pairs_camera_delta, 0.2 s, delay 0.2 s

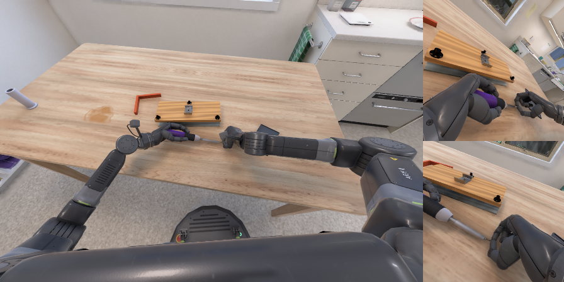R 56 8 657, -38 48 79, 3 -85 52, 0, tips 18 39 106, 19 52 108, 6 44 69, -10 41 62, -21 40 56. L -110 -25 611, 95 24 20, -4 73 -68, 22, tips 14 -27 124, 23 -62 125, 6 -65 125, -11 -43 57, -22 -41 51. Base. Head -3 53. Camera 559, 1 -53 -85

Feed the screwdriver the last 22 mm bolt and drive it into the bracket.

R: position x=+8 y=+1 z=+1 rotation rx=-0.1 ry=+0.0 rz=+0.0 thumb thumb_x=+0 thumb_y=+2 thumb_z=-1 index index_x=+0 index_y=-2 index_z=-1 middle middle_x=+0 middle_y=+0 middle_z=+1 ring ring_x=+0 ring_y=+0 ring_z=+1 little little_x=+0 little_y=+0 little_z=+1 | L: position x=+0 y=+0 z=+0 rotation rx=+0.0 ry=-0.4 rz=+0.2 grip=-15 thumb thumb_x=+1 thumb_y=-23 thumb_z=-8 index index_x=-1 index_y=+10 index_z=-3 middle middle_x=+1 middle_y=+11 middle_z=-4 ring ring_x=+0 ring_y=+0 ring_z=-1 little little_x=+1 little_y=+1 little_z=+1 | base forward=+0 left=+0 turn_left=+0.0
